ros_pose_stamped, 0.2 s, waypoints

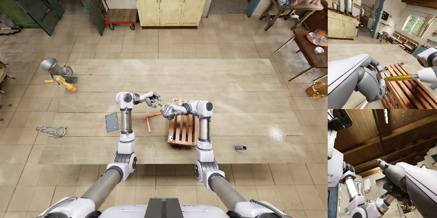R 339 3 368, -74 66 -9, 41 56 72, 0, tips 69 94 80, 21 32 68, 5 29 61, -10 28 58, -27 39 71. L 494 30 230, -40 -72 -57, -90 43 9, 0, tips 16 -39 108, 21 -51 109, 5 -43 68, -12 -41 60, -27 -38 55. Base. Head 0 69. Camera 216 0 869, 36 0 -93, 0 -100 0
right_pose: {position: {x: 0.3386, y: 0.0031, z: 0.3678}, orientation: {x: 0.027, y: -0.739, z: -0.467, w: 0.485}}
right_gripper: {position: 0.0000}
right_thumb: {thumb_x: 0.0688, thumb_y: 0.0936, thumb_z: 0.0796}
right_index: {index_x: 0.0206, index_y: 0.0320, index_z: 0.0675}
right_middle: {middle_x: 0.0050, middle_y: 0.0290, middle_z: 0.0608}
right_ring: {ring_x: -0.0104, ring_y: 0.0277, ring_z: 0.0580}
right_little: {little_x: -0.0271, little_y: 0.0387, little_z: 0.0705}
left_pose: {position: {x: 0.4941, y: 0.0302, z: 0.2298}, orientation: {x: 0.491, y: -0.739, z: 0.212, w: 0.411}}
left_gripper: {position: 0.0000}
left_thumb: {thumb_x: 0.0159, thumb_y: -0.0395, thumb_z: 0.1077}
left_index: {index_x: 0.0212, index_y: -0.0514, index_z: 0.1092}
left_middle: {middle_x: 0.0050, middle_y: -0.0434, middle_z: 0.0676}
left_ring: {ring_x: -0.0115, ring_y: -0.0410, ring_z: 0.0600}
left_little: {little_x: -0.0273, little_y: -0.0385, little_z: 0.0549}
base: {forward: 0.0000, left: 0.0000, turn_left: 0.000}
head: {pan: -0.001, tilt: 1.202}

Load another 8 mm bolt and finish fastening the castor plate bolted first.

right_pose: {position: {x: 0.3387, y: 0.0031, z: 0.3677}, orientation: {x: 0.029, y: -0.741, z: -0.467, w: 0.481}}
right_gripper: {position: 0.0004}
right_thumb: {thumb_x: 0.0642, thumb_y: 0.0951, thumb_z: 0.0796}
right_index: {index_x: 0.0206, index_y: 0.0340, index_z: 0.0640}
right_middle: {middle_x: 0.0050, middle_y: 0.0328, middle_z: 0.0583}
right_ring: {ring_x: -0.0103, ring_y: 0.0304, ring_z: 0.0544}
right_little: {little_x: -0.0271, little_y: 0.0392, little_z: 0.0677}
left_pose: {position: {x: 0.4942, y: 0.0287, z: 0.2318}, orientation: {x: 0.490, y: -0.739, z: 0.212, w: 0.411}}
left_thumb: {thumb_x: 0.0158, thumb_y: -0.0414, thumb_z: 0.1066}
left_index: {index_x: 0.0213, index_y: -0.0496, index_z: 0.1080}
left_middle: {middle_x: 0.0050, middle_y: -0.0434, middle_z: 0.0675}
left_ring: {ring_x: -0.0115, ring_y: -0.0410, ring_z: 0.0599}
